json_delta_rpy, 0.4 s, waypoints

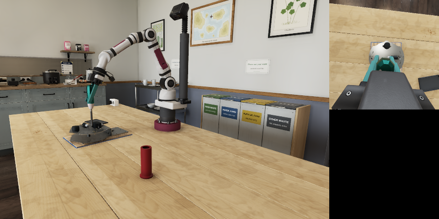R 469 -69 215, 41 0 -91, 0 -100 0, 31. Camera 809 1027 377, -60 -78 -19, -80 61 1

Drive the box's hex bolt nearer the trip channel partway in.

{"arm": {"position": {"x": -4.2, "y": -0.9, "z": -16.3}, "rotation": {"roll": 0.1, "pitch": 0.4, "yaw": 0.0}, "grip": 0.00}}
